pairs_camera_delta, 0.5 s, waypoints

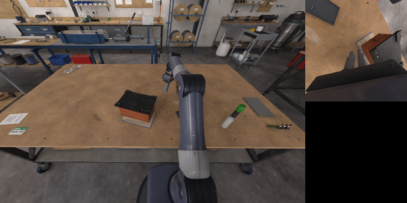R 96 -83 755, -19 88 44, -45 32 -83, 12. Base. Head 0 45. Camera 698, 0 -70 -71

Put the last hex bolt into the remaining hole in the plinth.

position x=+134 y=+56 z=+75 rotation rx=-9.5 ry=+34.7 rz=-1.1 | base forward=+0 left=+0 turn_left=+0.0
